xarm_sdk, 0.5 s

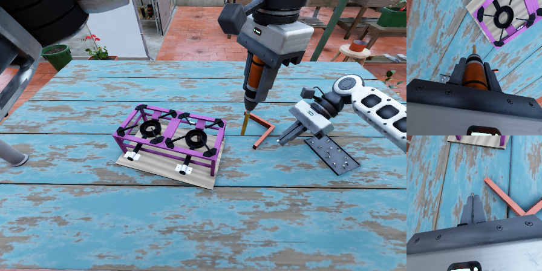R 438 -248 64, -24 65 -73, 96 27 -7, 2. L 401 -104 275, 0 -1 -100, 93 38 0, 34. Base. Head 0 50. Camera 117 0 468, 64 0 -76, 0 -100 0
right.set_servo_cartesian([437.7, -248.0, 63.5, -174.3, -43.2, 102.0])
right.set_gripper_position(12)
left.set_servo_cartesian([401.0, -104.0, 274.6, -179.8, 0.3, 112.1])
left.set_gripper_position(265)
base.move(0.0, 0.0, 0.0)
head.move(-0.1, 49.9)

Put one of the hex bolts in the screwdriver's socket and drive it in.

right.set_servo_cartesian([411.2, -138.1, 86.7, -176.4, -70.8, 106.5])
right.set_gripper_position(0)
left.set_servo_cartesian([400.9, -103.9, 275.0, -180.2, 0.2, 112.1])
left.set_gripper_position(188)
base.move(-0.1, 0.0, 0.0)
